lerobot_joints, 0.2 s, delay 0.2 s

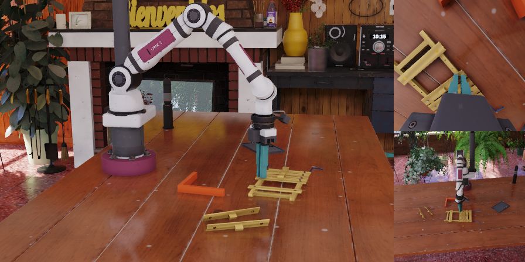R joints 9 47 96 -12 44 121, 424 -69 26, -2 -1 -100, -63 78 0, 6. Camera 556 -1611 514, -20 95 -23, 98 20 -1
{"j1.pos": 8.9, "j2.pos": 46.7, "j3.pos": 95.9, "j4.pos": -12.5, "j5.pos": 44.3, "j6.pos": 121.2, "grip.pos": 8}

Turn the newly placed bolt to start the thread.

{"j1.pos": 9.1, "j2.pos": 46.5, "j3.pos": 96.3, "j4.pos": -11.6, "j5.pos": 43.6, "j6.pos": 166.4, "grip.pos": 20}
